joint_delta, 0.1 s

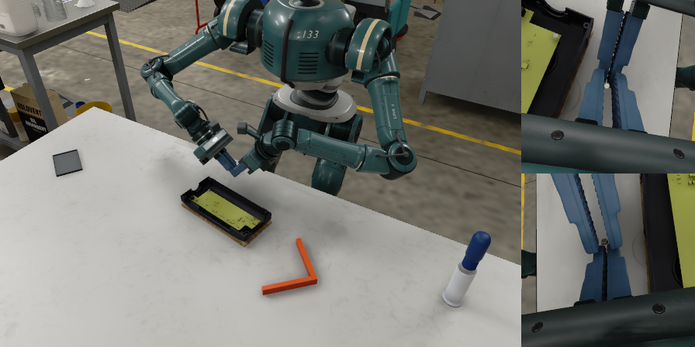R joints 51 43 -68 111 -90 50 -39, 402 -15 70, 1 77 -64, 100 -1 0, 2. L joints 47 33 -56 112 -103 72 153, 402 1 90, 0 -65 -76, -100 0 0, 10. Torso joints 328. Base. Camera 1180 531 854, -66 -39 -64, -51 86 0

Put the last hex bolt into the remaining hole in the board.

R499500500500501499499498 L500500500500500500499490
